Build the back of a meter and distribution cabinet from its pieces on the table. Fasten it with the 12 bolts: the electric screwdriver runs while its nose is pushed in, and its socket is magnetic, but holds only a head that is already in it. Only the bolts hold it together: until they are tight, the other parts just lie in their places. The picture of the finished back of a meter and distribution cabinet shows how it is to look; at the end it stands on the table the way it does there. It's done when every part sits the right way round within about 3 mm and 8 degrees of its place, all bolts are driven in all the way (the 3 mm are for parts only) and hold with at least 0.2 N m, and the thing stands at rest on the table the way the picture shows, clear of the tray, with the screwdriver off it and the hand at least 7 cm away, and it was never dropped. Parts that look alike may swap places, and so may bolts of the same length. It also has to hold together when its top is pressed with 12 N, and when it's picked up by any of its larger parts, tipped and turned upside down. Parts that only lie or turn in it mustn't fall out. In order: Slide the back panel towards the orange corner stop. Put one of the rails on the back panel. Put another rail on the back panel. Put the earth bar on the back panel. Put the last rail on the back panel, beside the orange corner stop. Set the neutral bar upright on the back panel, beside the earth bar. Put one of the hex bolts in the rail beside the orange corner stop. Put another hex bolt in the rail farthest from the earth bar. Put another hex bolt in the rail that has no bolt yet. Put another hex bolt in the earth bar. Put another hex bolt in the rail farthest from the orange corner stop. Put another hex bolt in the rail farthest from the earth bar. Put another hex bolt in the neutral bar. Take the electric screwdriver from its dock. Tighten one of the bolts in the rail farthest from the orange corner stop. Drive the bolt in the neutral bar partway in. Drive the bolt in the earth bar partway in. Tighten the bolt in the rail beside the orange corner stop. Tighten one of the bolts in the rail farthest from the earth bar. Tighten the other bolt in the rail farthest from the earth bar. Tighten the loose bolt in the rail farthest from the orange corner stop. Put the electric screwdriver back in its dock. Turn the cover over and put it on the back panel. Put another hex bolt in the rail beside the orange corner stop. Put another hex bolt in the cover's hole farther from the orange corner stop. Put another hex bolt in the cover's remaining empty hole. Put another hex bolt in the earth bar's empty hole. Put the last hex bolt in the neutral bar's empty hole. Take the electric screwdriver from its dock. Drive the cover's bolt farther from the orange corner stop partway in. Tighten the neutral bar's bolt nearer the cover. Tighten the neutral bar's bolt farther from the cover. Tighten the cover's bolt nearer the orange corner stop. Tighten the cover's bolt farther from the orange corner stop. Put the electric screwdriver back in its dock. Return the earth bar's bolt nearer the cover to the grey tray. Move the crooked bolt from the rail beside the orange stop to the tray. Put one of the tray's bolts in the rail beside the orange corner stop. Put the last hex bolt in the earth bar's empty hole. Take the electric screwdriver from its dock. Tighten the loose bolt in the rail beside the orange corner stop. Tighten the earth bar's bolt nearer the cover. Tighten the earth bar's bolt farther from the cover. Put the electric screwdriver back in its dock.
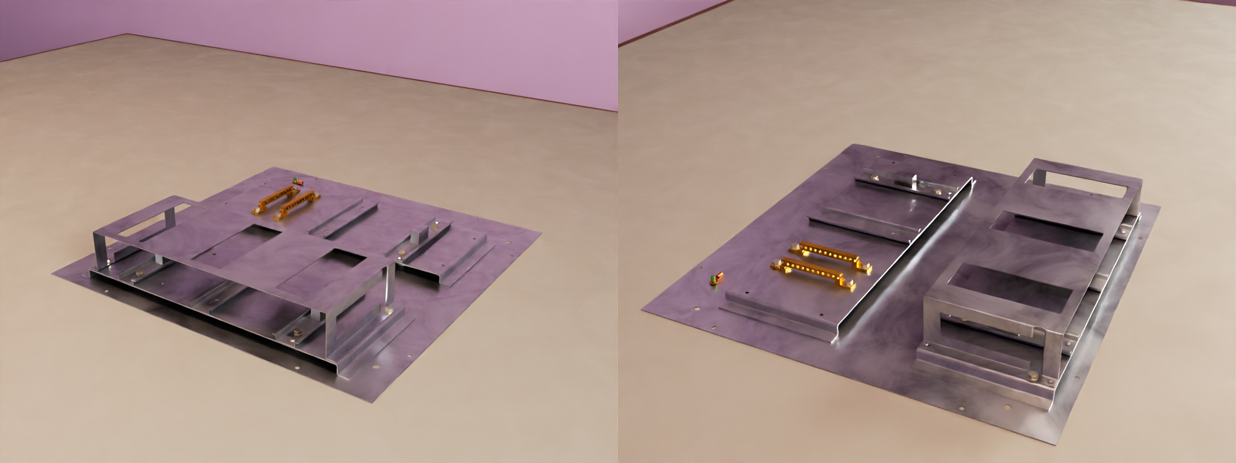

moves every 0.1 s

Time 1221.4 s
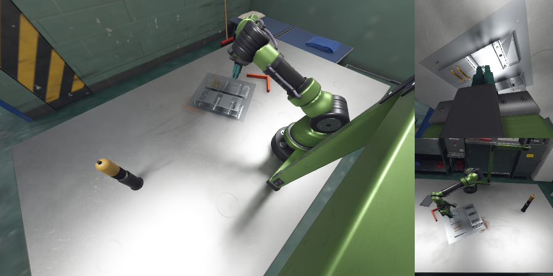C559 R534618419489599490578503438006e526546350

R452508496513488491500
R453510495514487492500
R455512495513487493500
R461511497511489494500e487524475
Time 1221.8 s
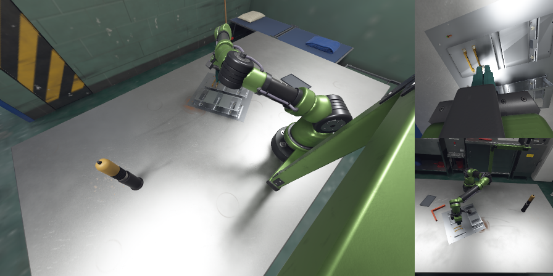C559 R513622417502600509589503455006e517556335

R470510497509492496500
R483510498506495498500
R493510499
hold
